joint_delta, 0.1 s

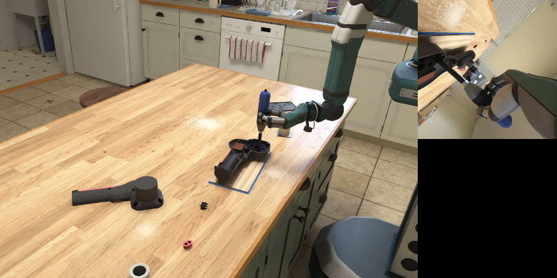R joints -49 62 118 -90 -91, 473 417 175, 98 20 1, -20 98 -1, 26, tips 14 26 124, 24 67 125, 5 67 125. Torso joints 698. Base. Camera 85 1429 653, 44 -76 -47, -85 -52 4

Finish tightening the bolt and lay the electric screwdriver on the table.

R499496504505500485t505531488i499487496m500486494 B500500500
